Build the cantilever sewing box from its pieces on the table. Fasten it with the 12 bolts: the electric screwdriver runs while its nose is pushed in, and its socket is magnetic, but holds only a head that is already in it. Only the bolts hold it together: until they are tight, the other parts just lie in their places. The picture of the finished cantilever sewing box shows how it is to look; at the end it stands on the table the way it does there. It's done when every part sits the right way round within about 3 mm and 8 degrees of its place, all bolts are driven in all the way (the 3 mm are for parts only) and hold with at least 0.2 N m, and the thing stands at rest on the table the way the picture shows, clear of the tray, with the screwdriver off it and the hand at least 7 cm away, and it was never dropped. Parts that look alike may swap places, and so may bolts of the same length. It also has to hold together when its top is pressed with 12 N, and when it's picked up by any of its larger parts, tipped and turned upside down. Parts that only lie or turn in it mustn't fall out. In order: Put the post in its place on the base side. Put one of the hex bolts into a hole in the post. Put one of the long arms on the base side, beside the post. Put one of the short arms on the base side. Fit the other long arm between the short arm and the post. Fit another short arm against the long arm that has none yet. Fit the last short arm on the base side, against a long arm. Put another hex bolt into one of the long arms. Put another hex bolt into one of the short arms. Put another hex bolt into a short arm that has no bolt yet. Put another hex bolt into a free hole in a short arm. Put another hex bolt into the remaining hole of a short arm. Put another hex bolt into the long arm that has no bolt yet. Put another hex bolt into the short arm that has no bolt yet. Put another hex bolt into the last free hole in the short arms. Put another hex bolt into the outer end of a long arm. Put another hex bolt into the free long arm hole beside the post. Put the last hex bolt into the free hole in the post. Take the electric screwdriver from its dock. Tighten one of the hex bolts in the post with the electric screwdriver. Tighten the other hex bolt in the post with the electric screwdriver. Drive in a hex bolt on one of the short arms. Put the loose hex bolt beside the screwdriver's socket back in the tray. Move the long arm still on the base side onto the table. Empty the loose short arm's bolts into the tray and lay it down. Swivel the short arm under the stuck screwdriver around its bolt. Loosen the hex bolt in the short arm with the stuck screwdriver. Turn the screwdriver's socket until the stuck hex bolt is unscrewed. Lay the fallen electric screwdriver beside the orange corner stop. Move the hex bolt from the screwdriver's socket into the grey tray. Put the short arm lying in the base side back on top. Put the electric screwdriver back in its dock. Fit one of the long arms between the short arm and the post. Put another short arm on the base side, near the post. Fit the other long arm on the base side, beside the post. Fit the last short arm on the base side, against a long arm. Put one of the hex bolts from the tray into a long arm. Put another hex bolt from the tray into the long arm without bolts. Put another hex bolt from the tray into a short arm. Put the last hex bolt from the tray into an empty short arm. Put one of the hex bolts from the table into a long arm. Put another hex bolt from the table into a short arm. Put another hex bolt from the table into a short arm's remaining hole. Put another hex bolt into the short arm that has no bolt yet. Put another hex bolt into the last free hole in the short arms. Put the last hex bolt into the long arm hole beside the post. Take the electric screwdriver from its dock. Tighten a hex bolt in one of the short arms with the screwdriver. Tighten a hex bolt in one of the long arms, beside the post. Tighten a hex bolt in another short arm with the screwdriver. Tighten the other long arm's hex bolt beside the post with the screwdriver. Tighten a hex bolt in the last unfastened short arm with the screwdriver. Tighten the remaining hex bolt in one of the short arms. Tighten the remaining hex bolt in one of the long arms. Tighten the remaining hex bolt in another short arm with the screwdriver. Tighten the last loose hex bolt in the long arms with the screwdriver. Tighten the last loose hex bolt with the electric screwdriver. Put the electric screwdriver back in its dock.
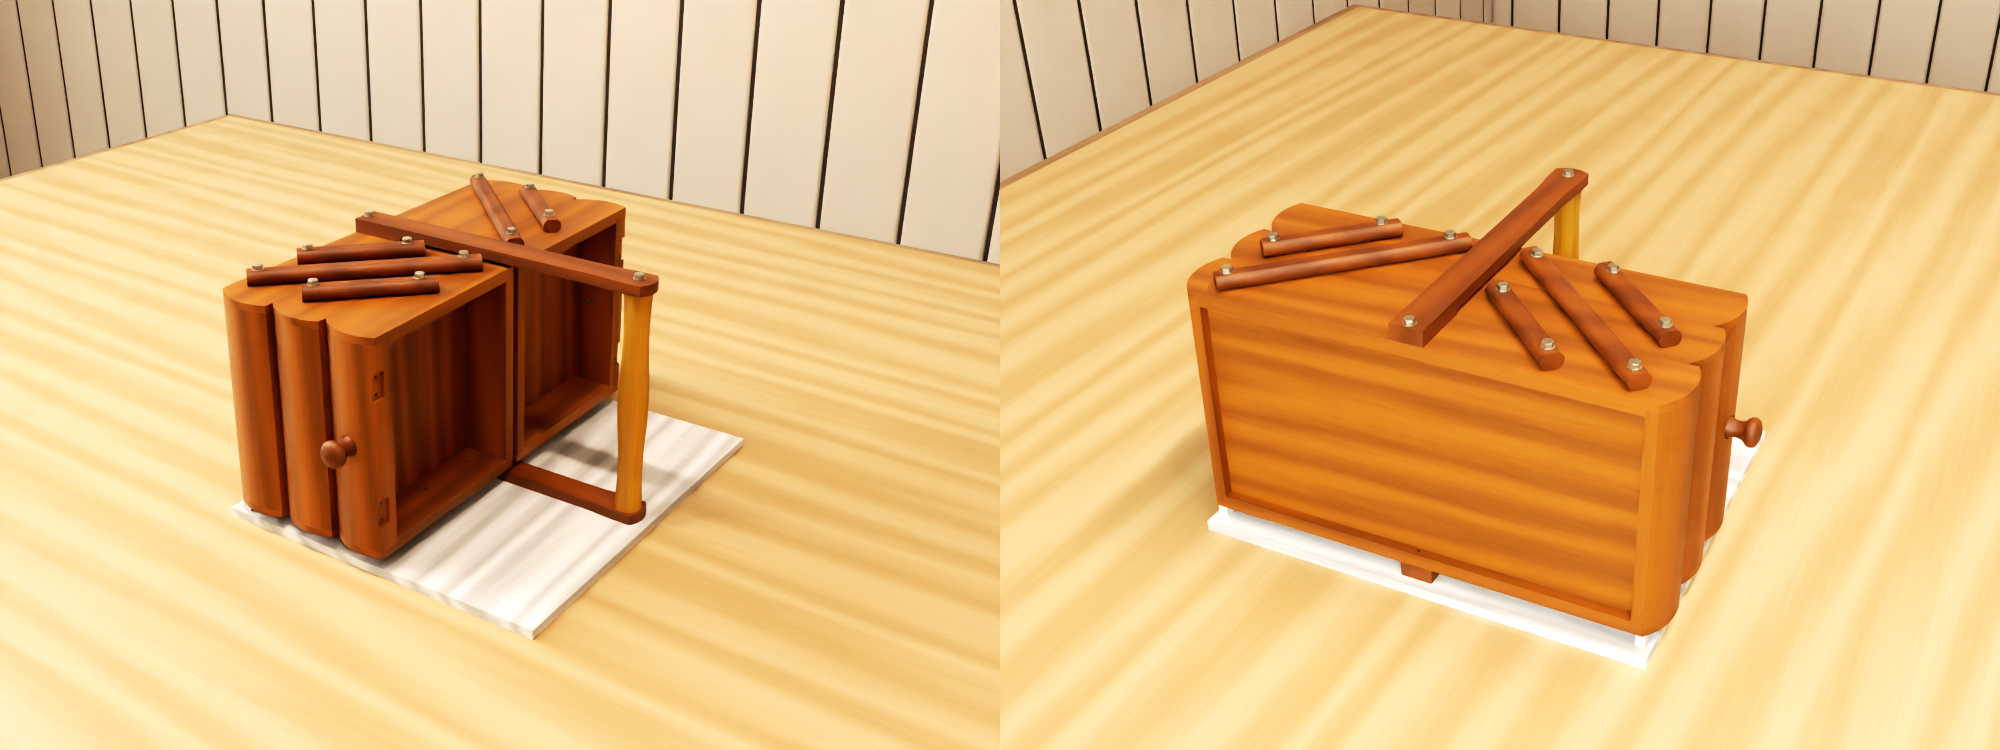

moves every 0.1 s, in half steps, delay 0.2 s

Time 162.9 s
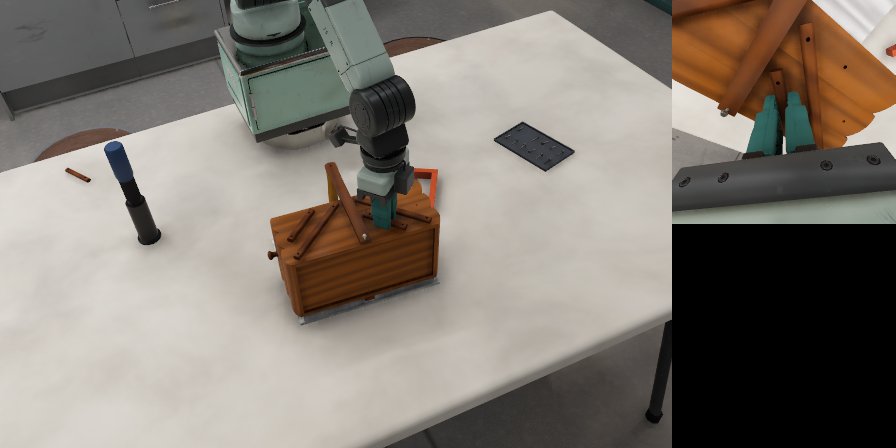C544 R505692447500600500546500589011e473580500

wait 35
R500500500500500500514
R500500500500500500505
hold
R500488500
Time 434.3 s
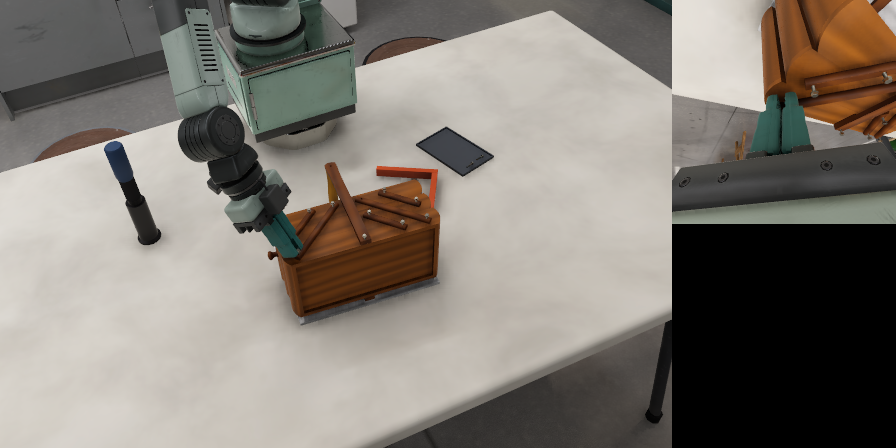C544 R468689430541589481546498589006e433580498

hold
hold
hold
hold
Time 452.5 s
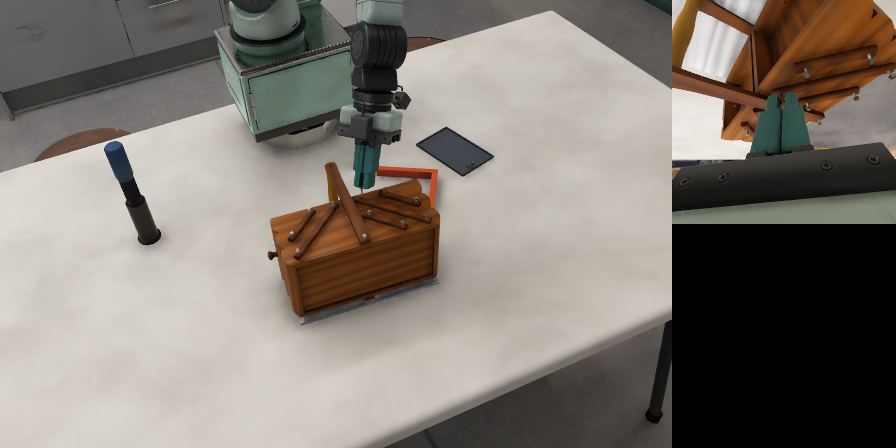C544 R497685462485589457589493455006e507570539

R500508500
R500506500
hold
R500504500
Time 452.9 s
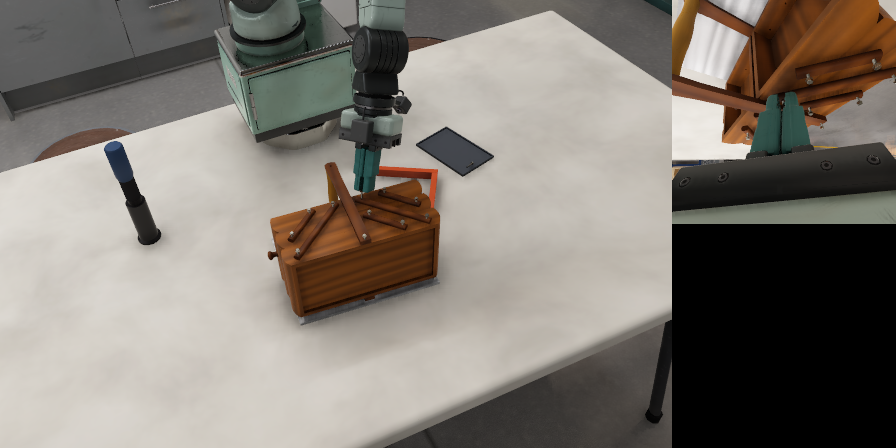C544 R497687462484589457589494454006e509571539

R500504500
R500504500
R500504500
R500506500
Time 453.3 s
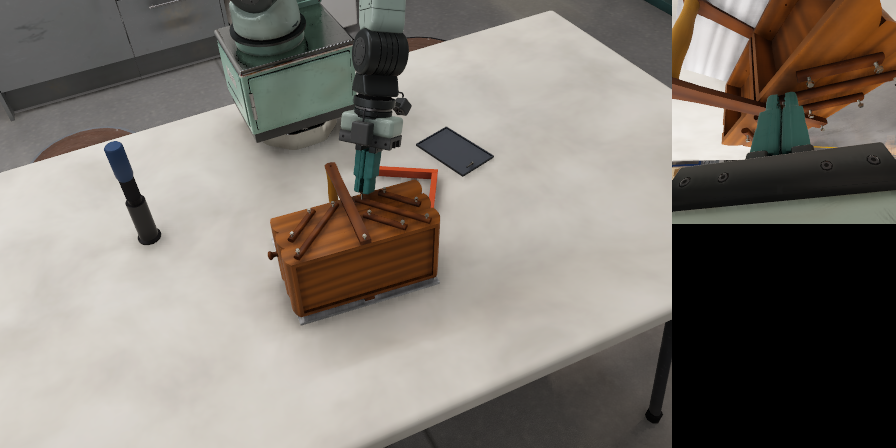C544 R497687462484589457589494454006e509572538

hold
R500504500
R499504501
R499504501
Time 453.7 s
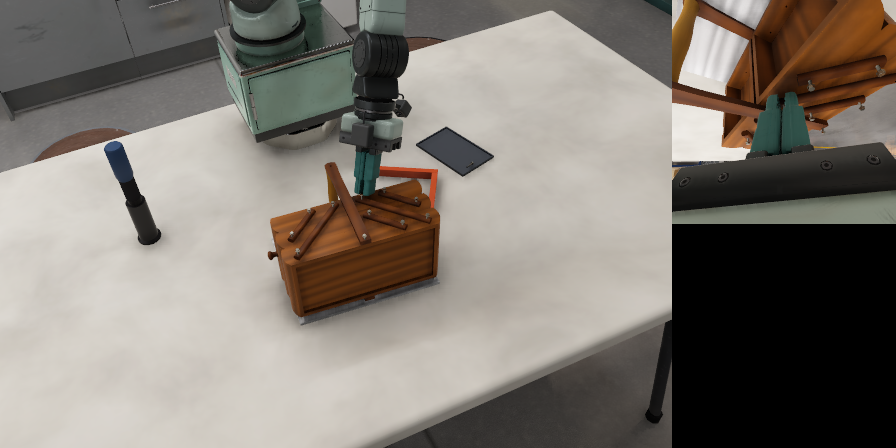C544 R497688462484589457589494454006e509572538

R500504500
R500506500
hold
R500500500
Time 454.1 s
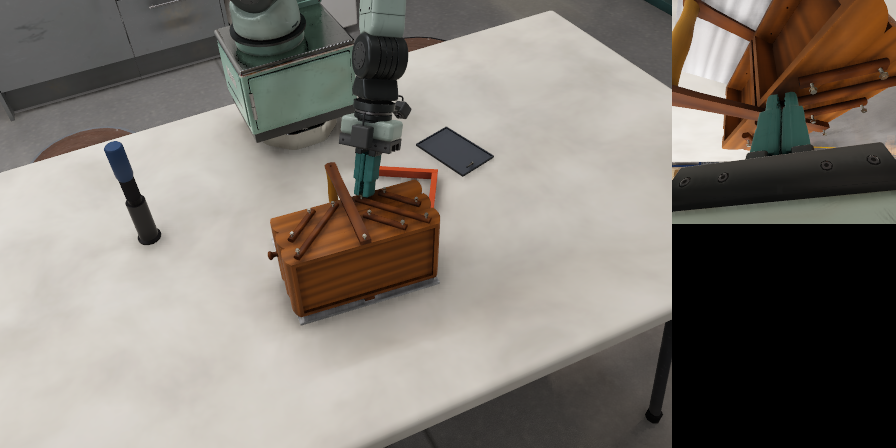C544 R497689462484589457589494454006e509573537

hold
hold
hold
hold
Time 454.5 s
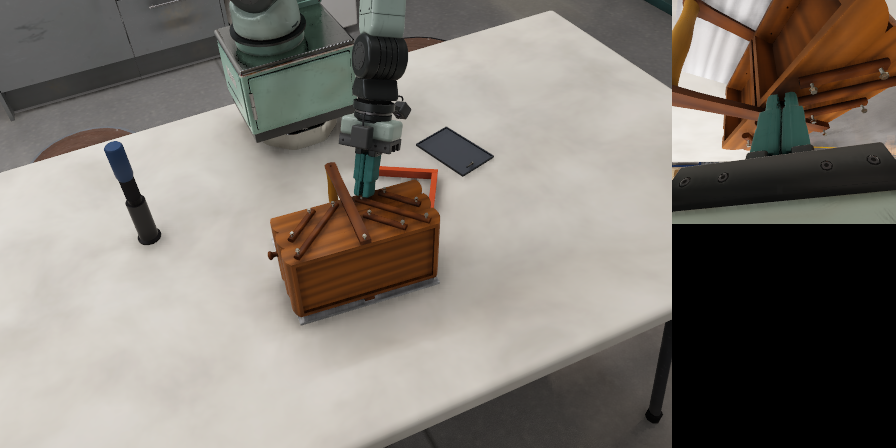C544 R497689462484589457589494454006e509573537

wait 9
R500500500501500501500
R501502501503500503500
hold
hold
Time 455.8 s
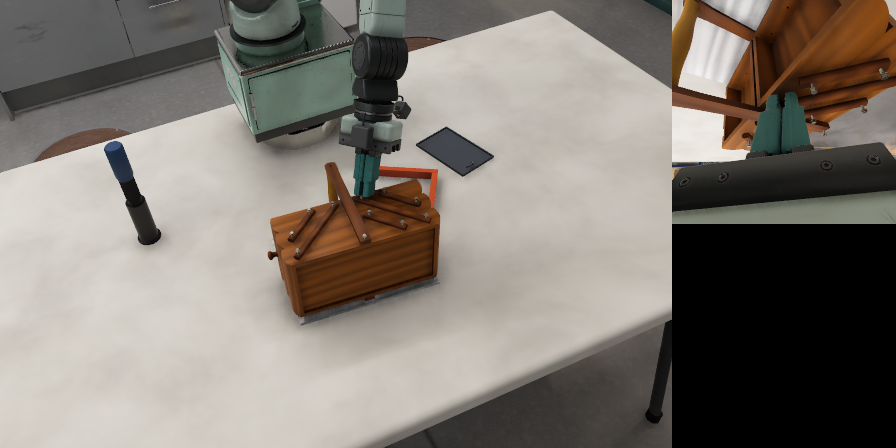C544 R497689462483589457589495454006e510573537

hold
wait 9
R503502503501500501500
hold
hold
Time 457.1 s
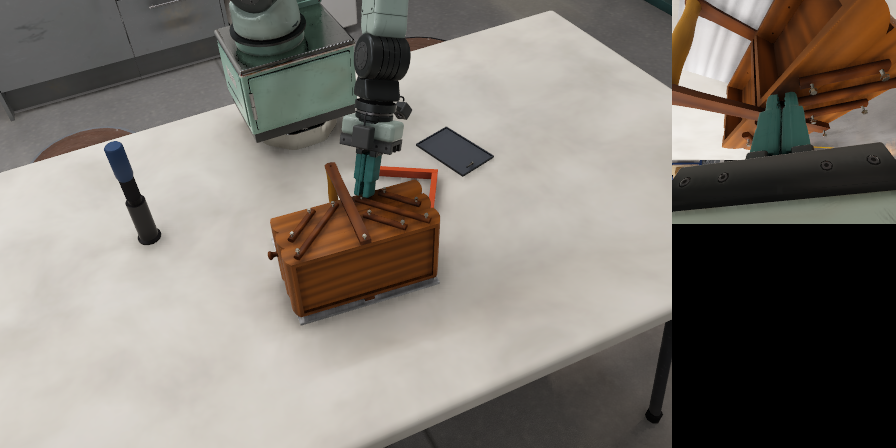C544 R497689462482589457589496454006e511574538

hold
R503502503500500500500
hold
hold
hold
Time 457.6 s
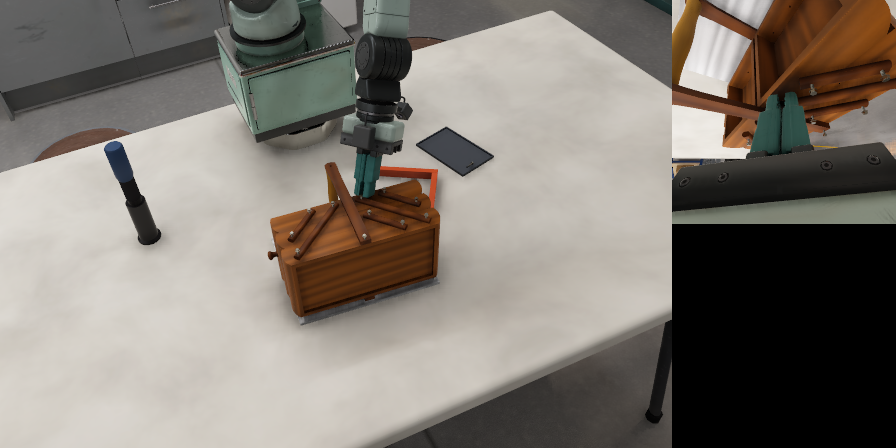C544 R497689462481588457589496454006e512574539

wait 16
R503502503501500499515
R503502503501500499507
hold
hold
hold
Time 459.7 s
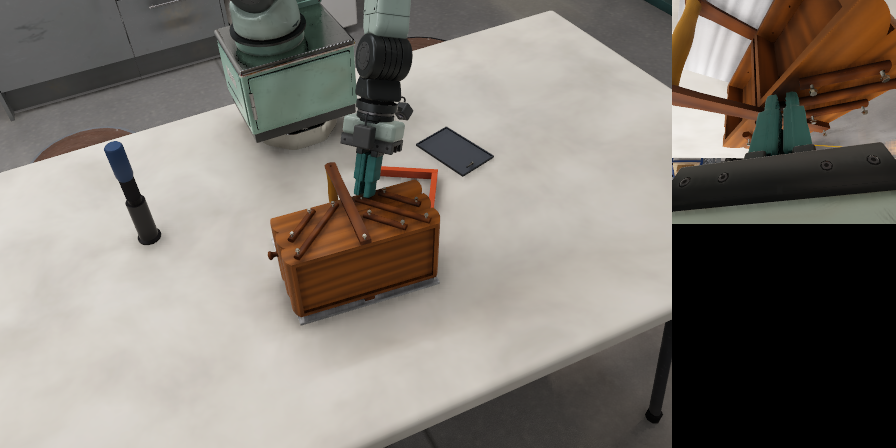C544 R497689462481588457589496454013e512574539

R500488500
R500472500501498501500
R514464512509484497500
R532464531519464494515
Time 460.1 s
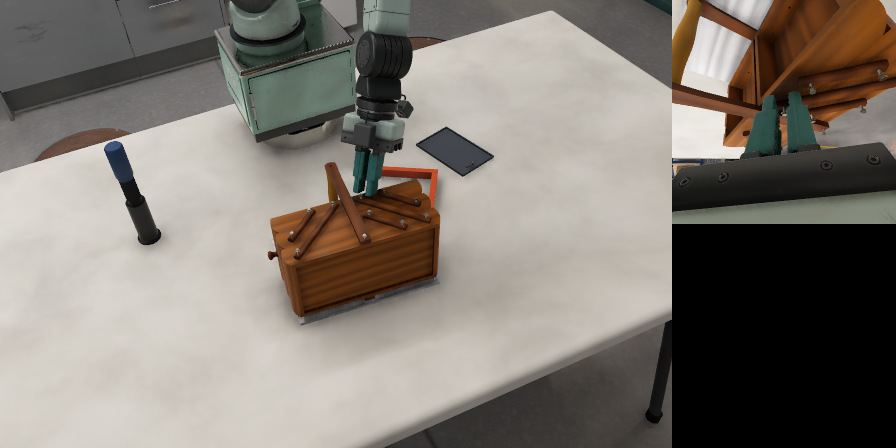C544 R497687462481589457589497454013e510572540

R544474544526450492500
R549486550530444494500
R551496554530442497500
R550506557531440498500
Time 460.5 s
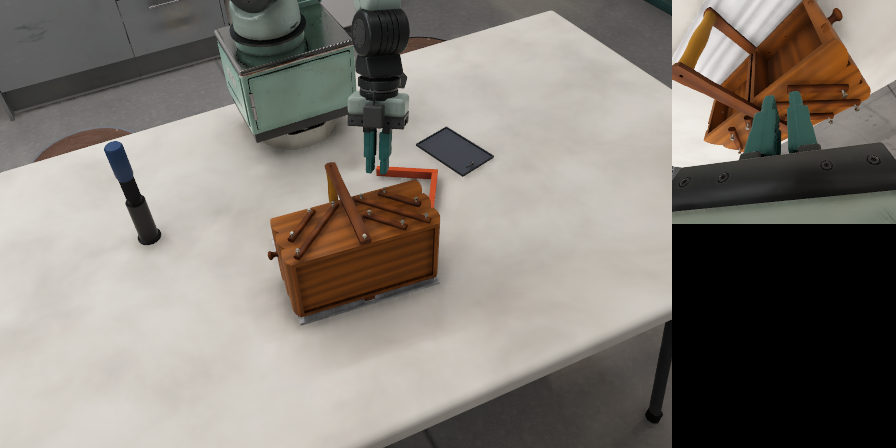C544 R506681471498595470599498486028e494561537

R548518557532440503500
R546526555531442507500
R545534554531442510500
R542536551529442514500
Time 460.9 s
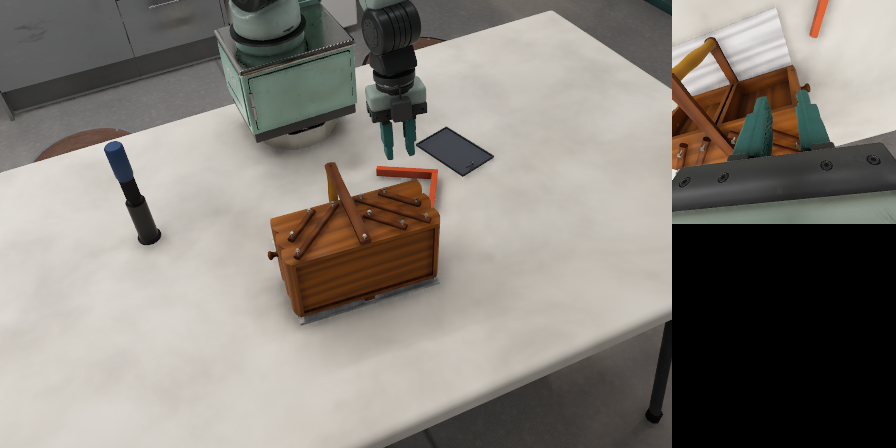C544 R517684483504600494595499530028e488561530

R542538551526440516500
R541538549525442518500
R538536549522442521500
R537536551519440523500
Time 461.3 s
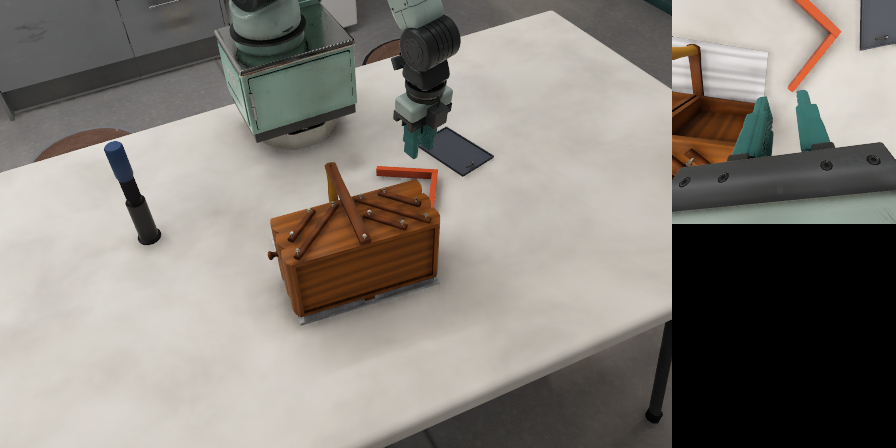C544 R526692495490599513573499568028e496570524

R535536549516442526500
R532534546513442529500
R532534544509442530500e577562535
R534532542506442530500
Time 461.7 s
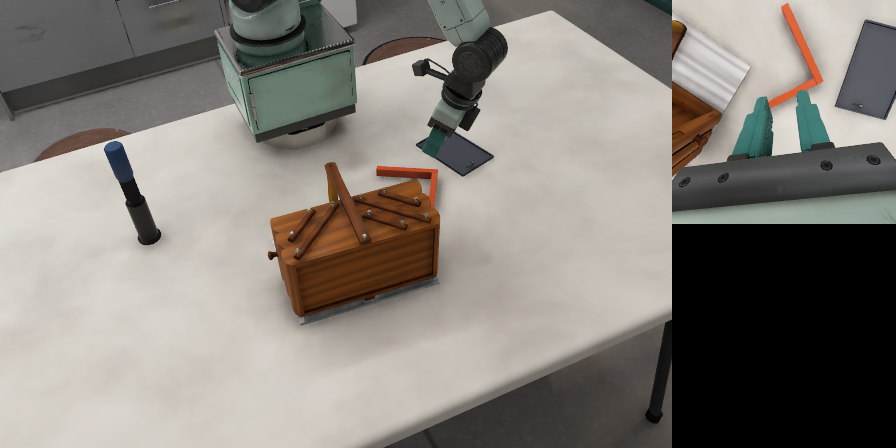C544 R533700506464592515536499593028e511583525

R535532541503442530500
R537532537499444528500
R540534537496440531500
R540532534493442531500
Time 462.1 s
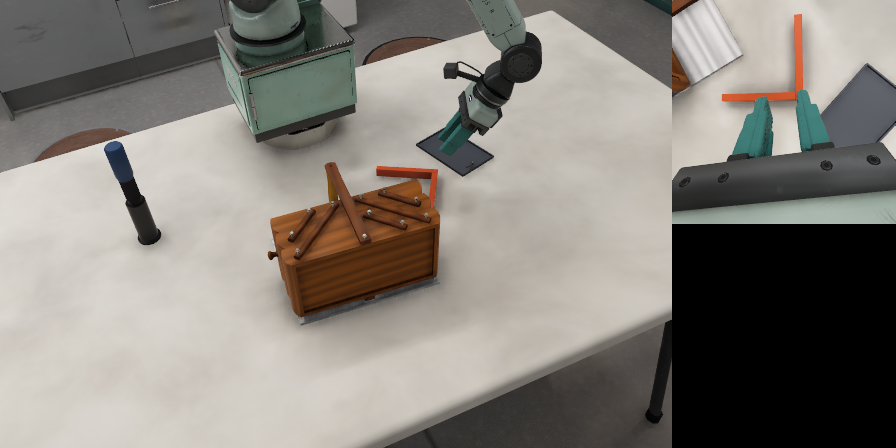C544 R541707515441581495492500600028e527597536

R540530534491442528500
R541530533488444525500
R537528525488454519500
R529530519490464515500
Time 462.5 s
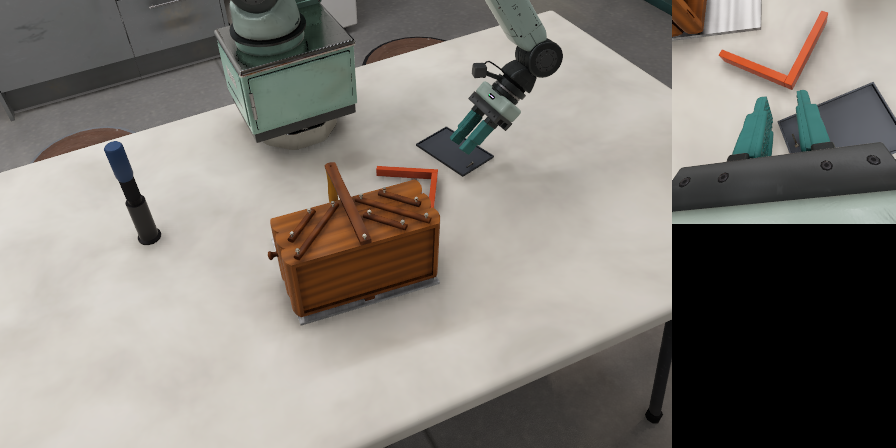C544 R550714522434565462450500587028e538612553

R518530513493476510500
R507528504
R501518499
hold
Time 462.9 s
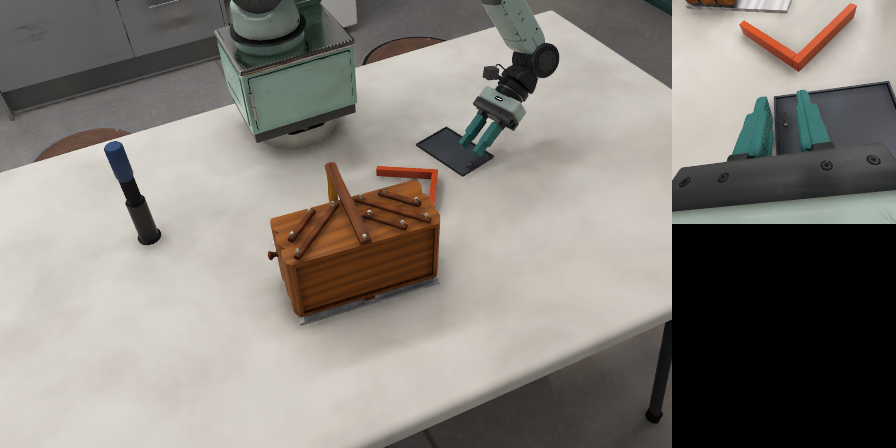C544 R554720525438558447435500576028e541622561

hold
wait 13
R500502500500500500482
R501510499500498500500
R502518496
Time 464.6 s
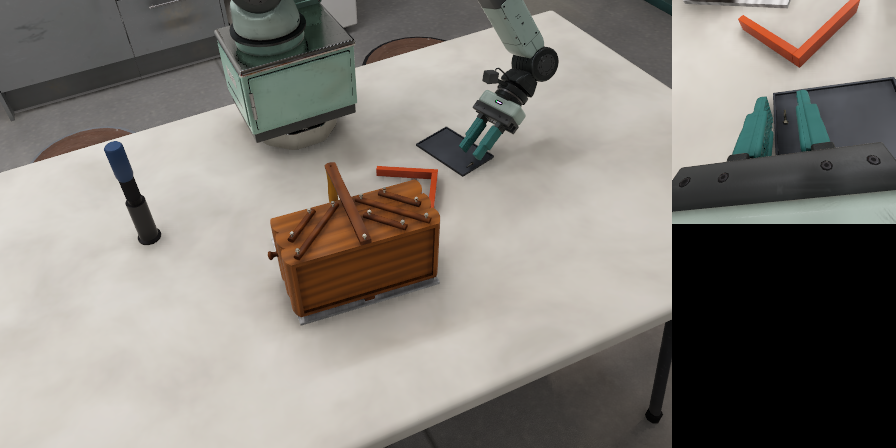C544 R554721525438558447435500576028e541623561

R502518496
R501516499
R500512503
R497510506
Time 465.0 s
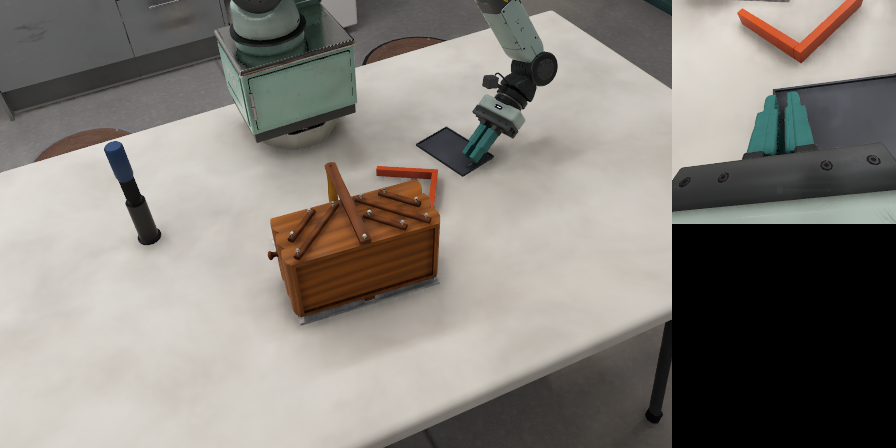C544 R554724524438558447435500576010e541626561

R497508503
R499508501
R499508501
hold
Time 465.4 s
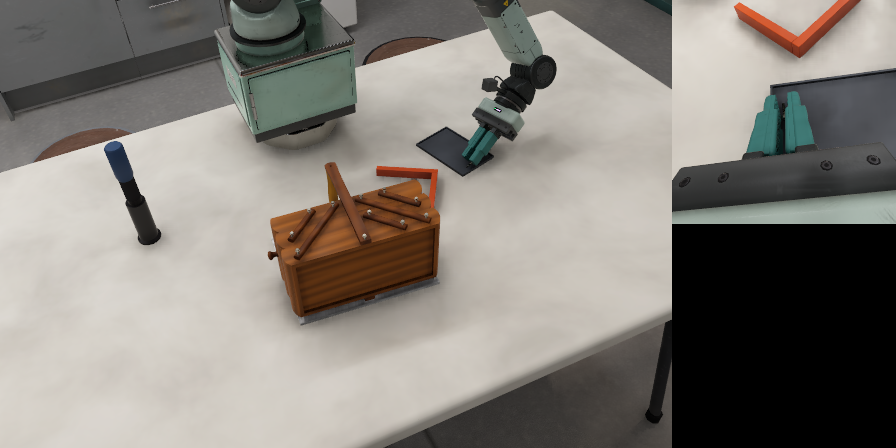C544 R554726525438558446435501576010e541627561

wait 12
R499508501503500500490
hold
hold
hold
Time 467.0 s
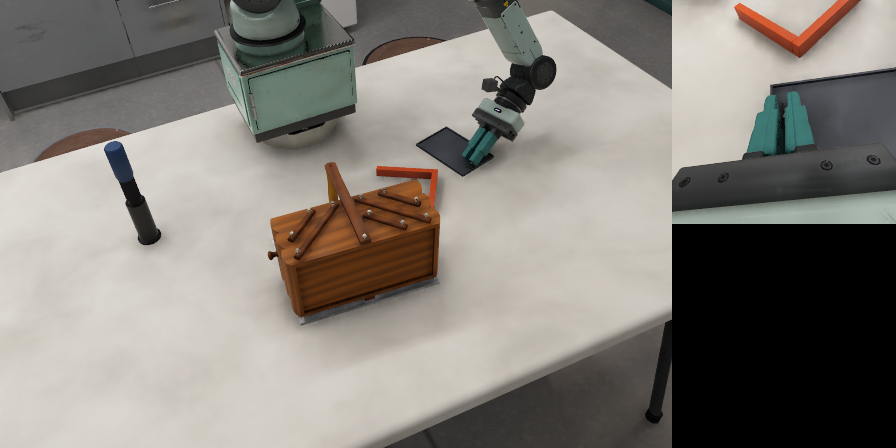C544 R554726525438557446435501576010e541627561

R496508504
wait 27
R496504504
R494490503
R492474500506504497500
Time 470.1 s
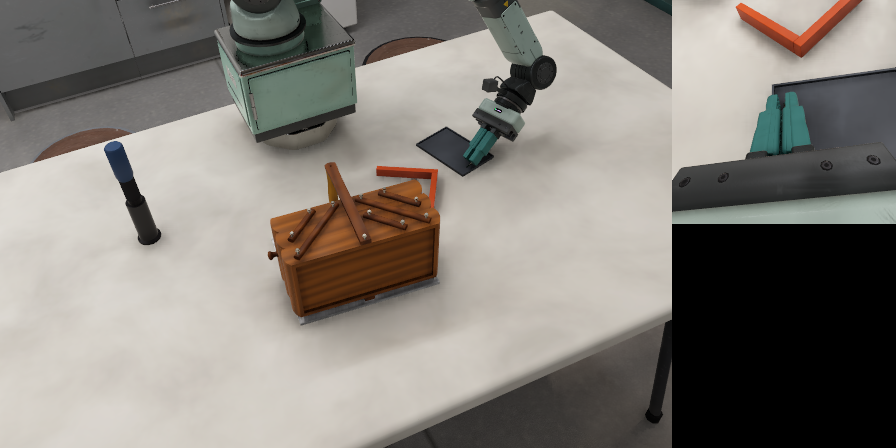C544 R554726524439557446434501576006e541627561

R477460481510512488500
R460454463519520477500
R448454453522526468500
R441452448522528465500
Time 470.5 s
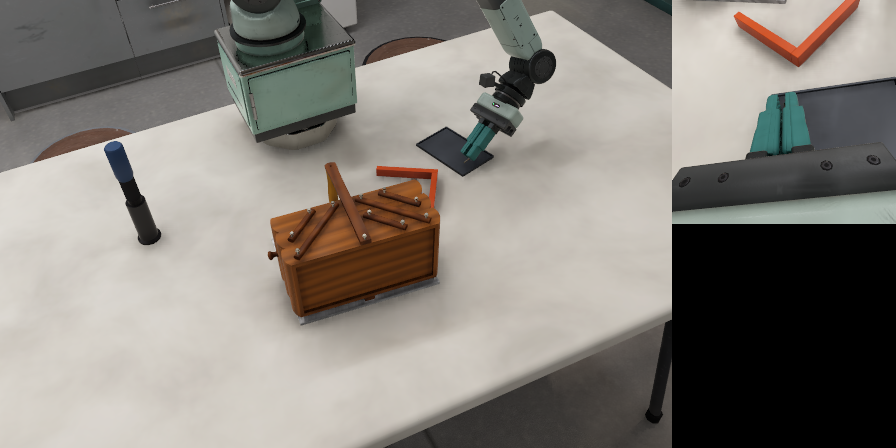C544 R550720522440564453439501579006e538613554

R439454450520528465500
R438452448518528464500
R439454453517526465500
R437454453514524465500
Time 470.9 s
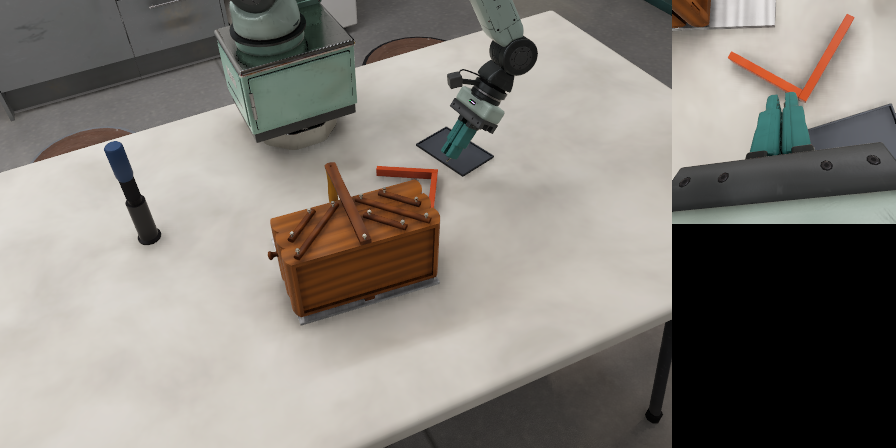C544 R538710511452585477457501590006e522588537

R432456454511524465500
R431456455508524465500
R429456457508524465500
R428454458508524465500
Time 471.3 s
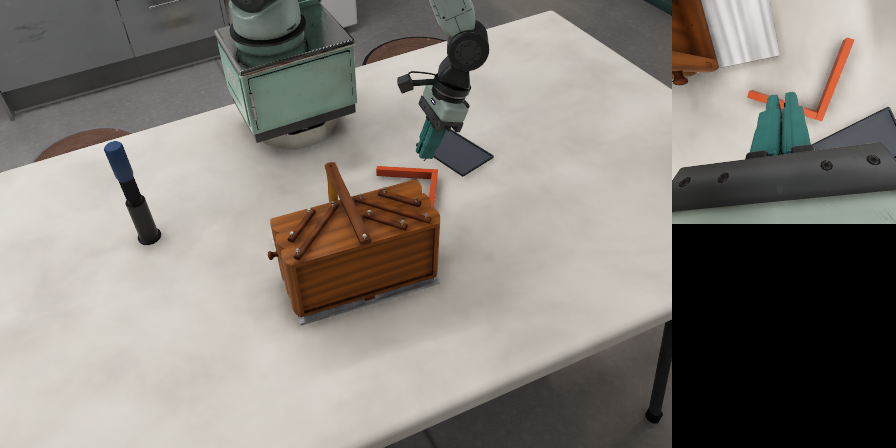C544 R523700500474596493475501597006e499571525

R425454464505524465500
R422454466503524465500
R422456469501524463500e373464501
R422460472500524465500e379472512
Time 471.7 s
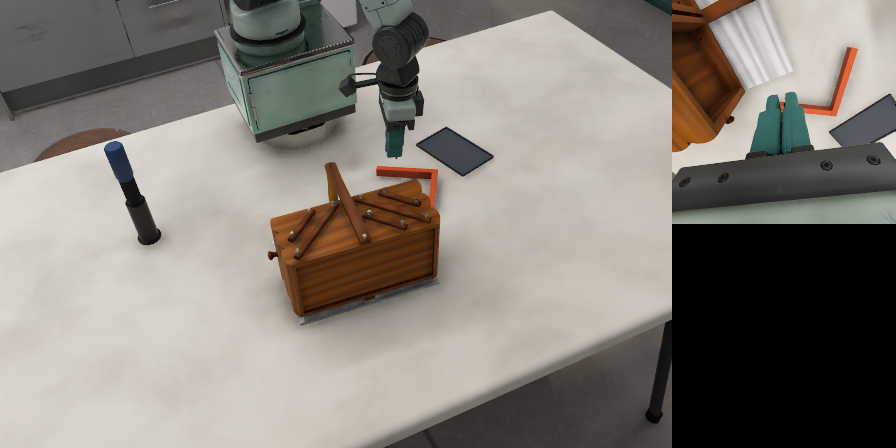C544 R507689491501600499493501600006e471560521

R422466475498524466500e383480516
R426474482497522467500e389490516
R434486488497518470500
R439498491495516474500
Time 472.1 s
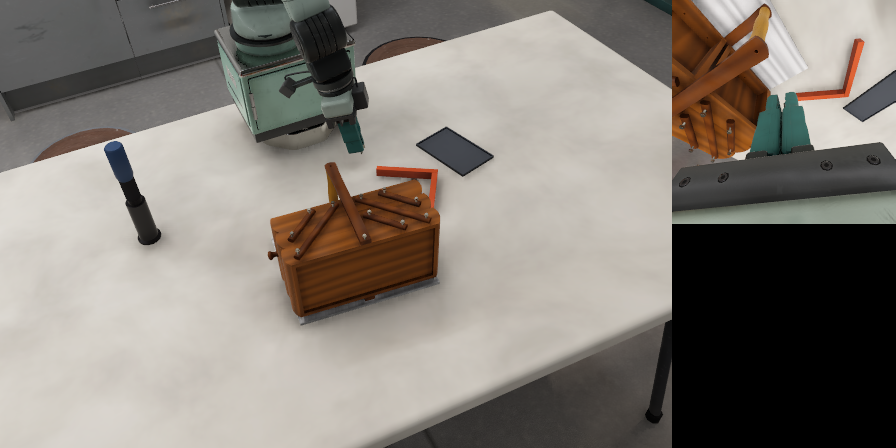C544 R491681485526596496511501599006e447556523

R459510494498512483500
R483520497499506493500
R497518500
hold
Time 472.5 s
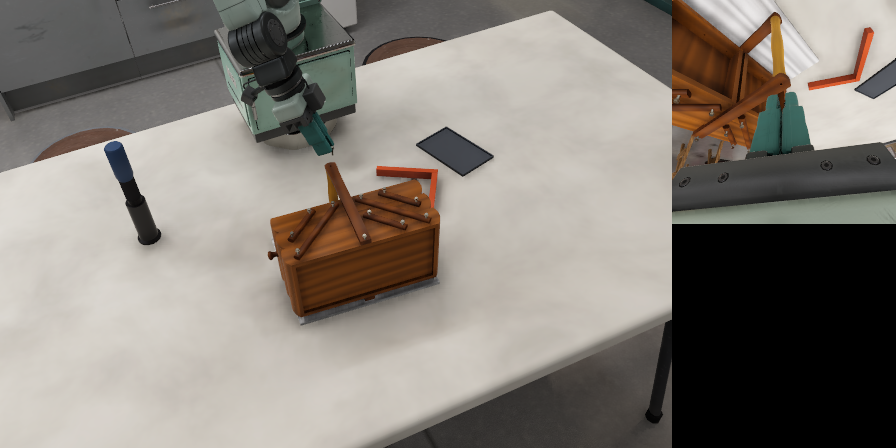C544 R480682484541591491522500598006e429560522

hold
hold
hold
hold
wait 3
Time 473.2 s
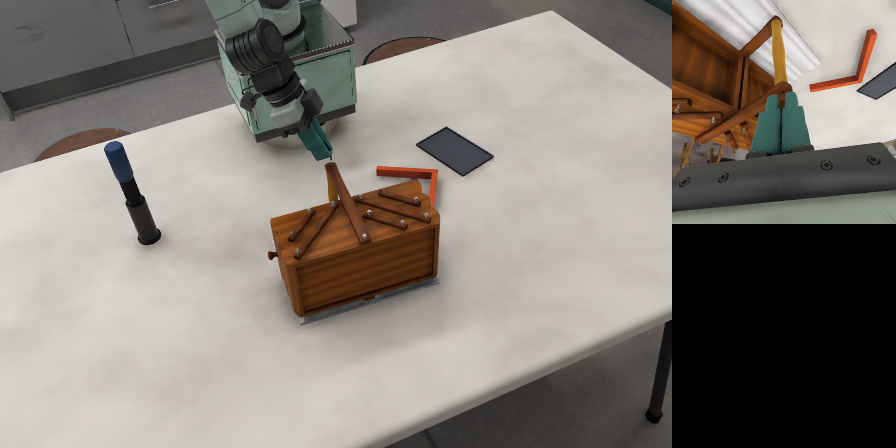C544 R480683484541591491522500598006e429560521

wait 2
R500504500499500499500
R500508500
R500510500500500497500
R500510500500500497500
R499510499499500499500
R499510501499500499500
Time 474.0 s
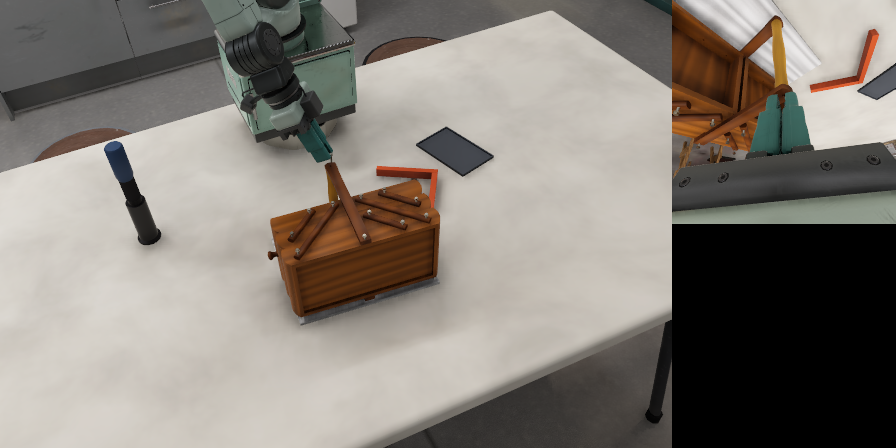C544 R480685484542590490522500598006e426562519

R499506501
R500504500
R501504499
R500504500
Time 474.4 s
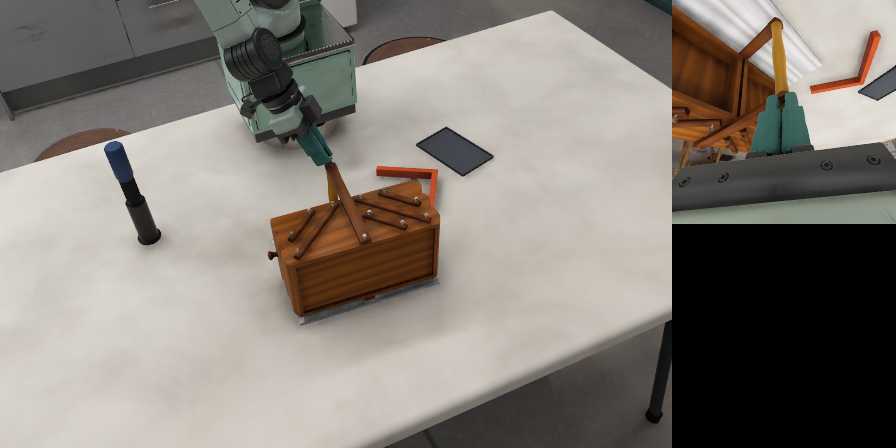C544 R480687484543590490522501598006e424564518

R500500500
hold
hold
hold
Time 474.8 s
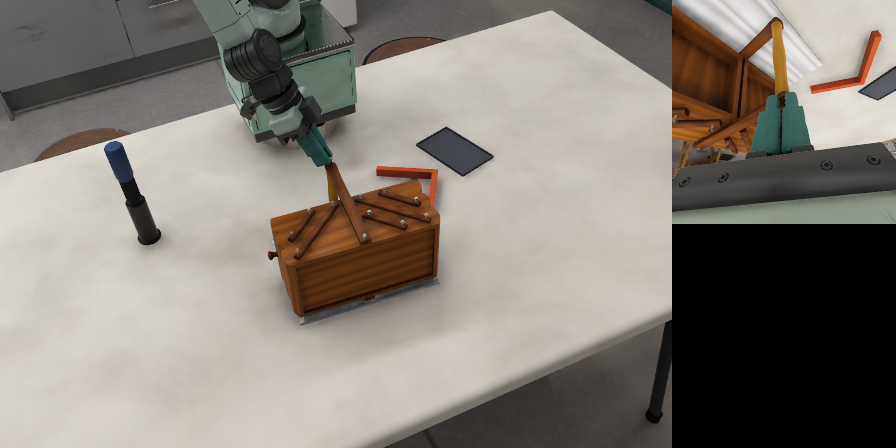C544 R480687484543590490522501598006e424564518

hold
hold
hold
hold
hold
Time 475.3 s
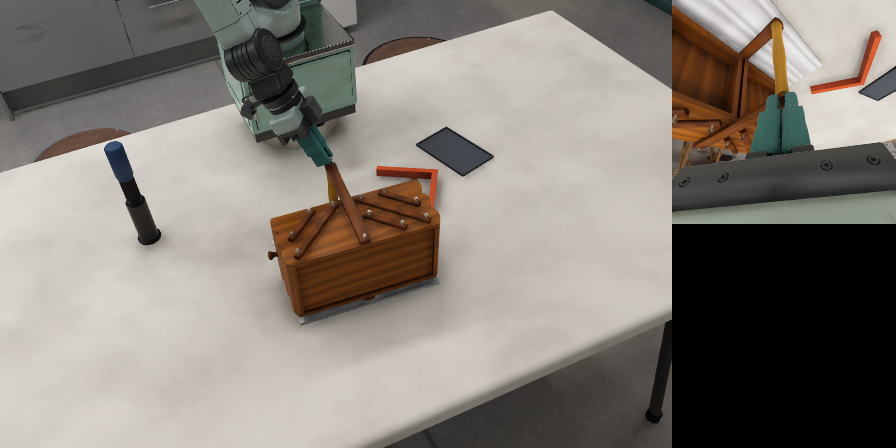C544 R480687484543590490522501598006e424564518

hold
hold
R499502499
hold
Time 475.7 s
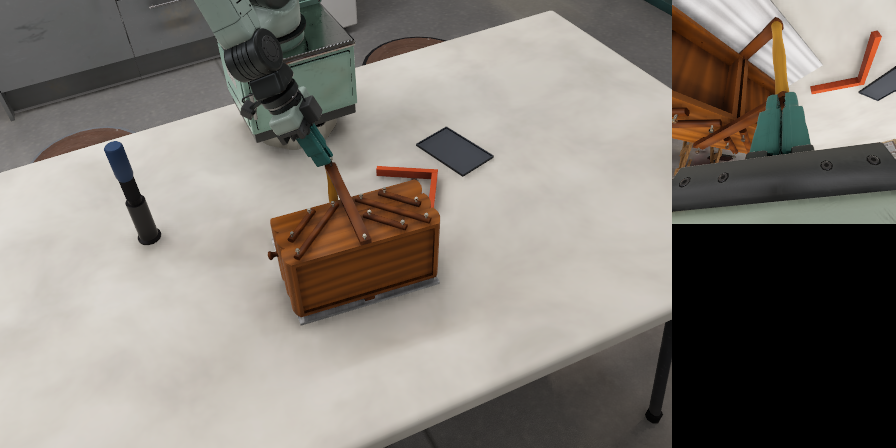C544 R480687484543590490522501598006e424564518

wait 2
R500504500
hold
R500500500
hold
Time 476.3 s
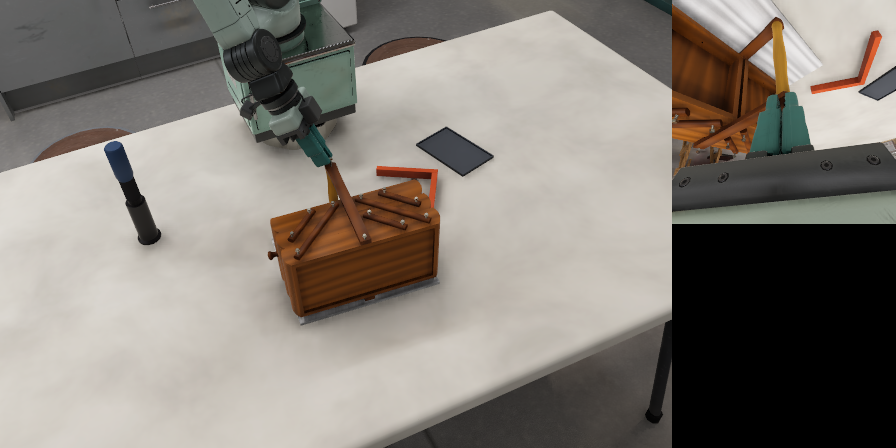C544 R480687484543590490522501598006e424564518

hold
hold
hold
hold
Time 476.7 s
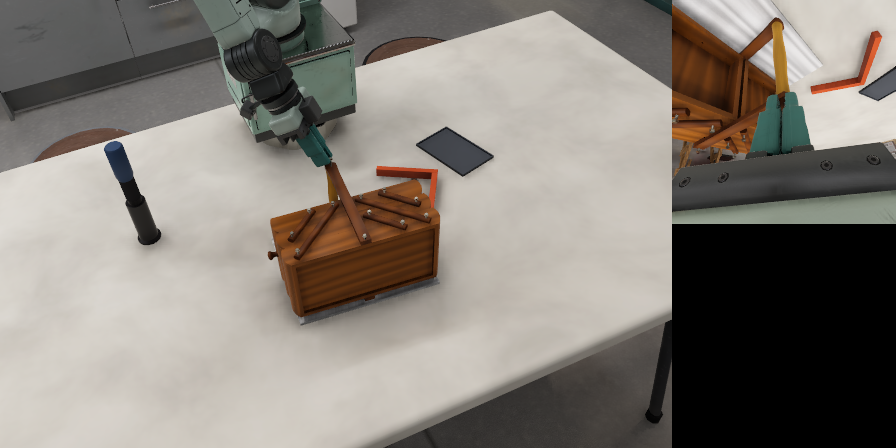C544 R480687484543590490522501598006e424564518

hold
hold
hold
hold
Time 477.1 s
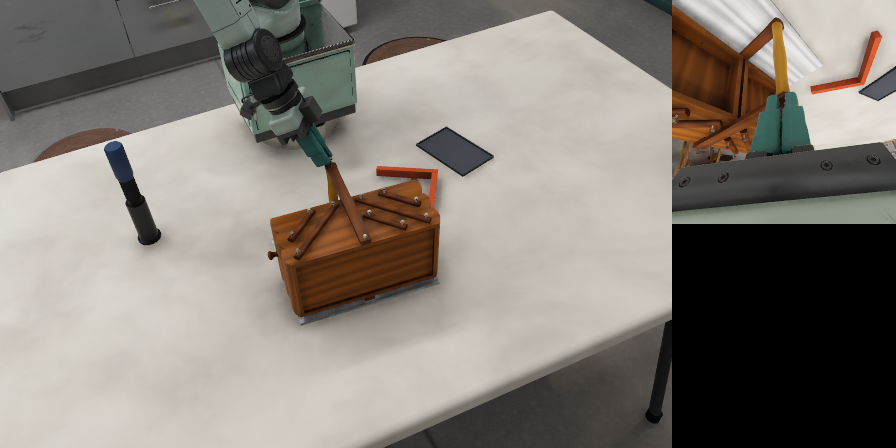C544 R480687484543590490522501598006e424564518

R500498500
hold
R501502499
hold
R500504500
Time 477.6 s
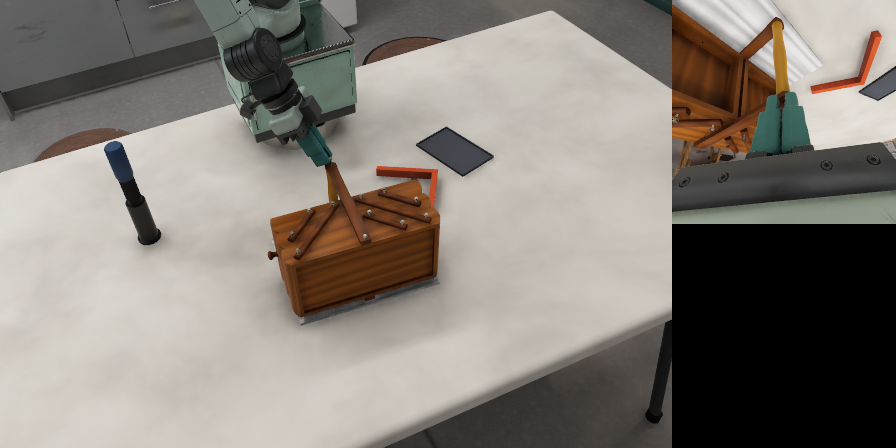C544 R480687484543590490522501598006e424564518

R500506500
R500500500
hold
hold
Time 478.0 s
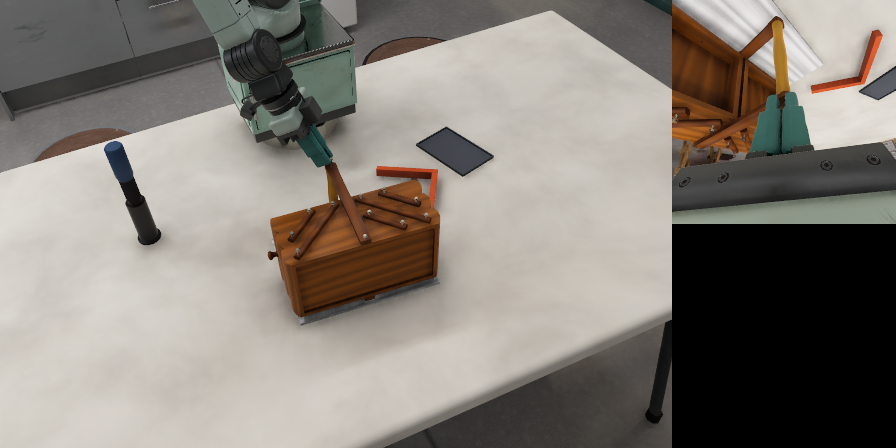C544 R480687483543590490522501598006e424564518

hold
hold
hold
hold
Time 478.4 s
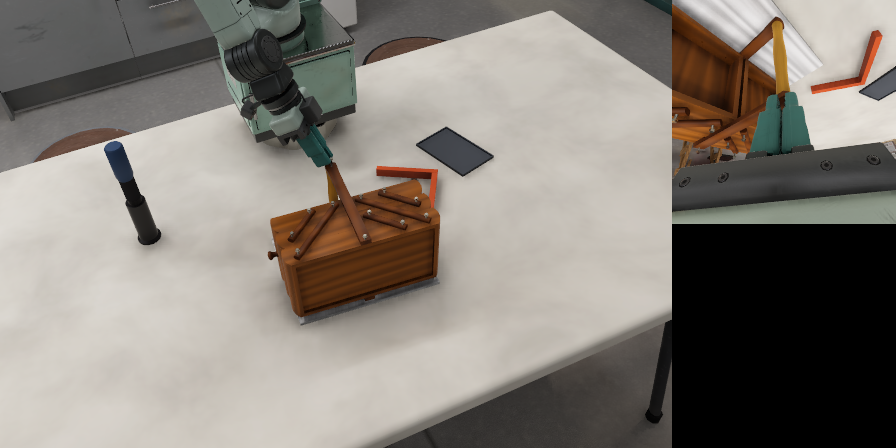C544 R480687483543590490522501598006e424564518

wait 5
R499502501
R500502503
hold
hold
